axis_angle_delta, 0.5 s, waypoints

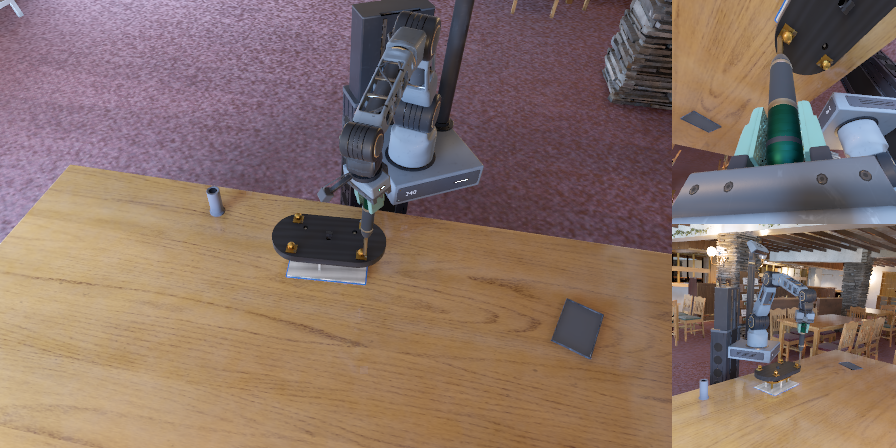R 393 -283 315, -7 19 -98, -94 -33 1, 30. Base. Camera 1112 -624 1088, -64 23 -73, 33 94 1

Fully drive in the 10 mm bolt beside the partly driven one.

position: -0.2 0.5 -1.4; rotation: 0.51 -0.26 -0.82 0.1; gripper: 0.0
base: 0.0 0.0 -0.1
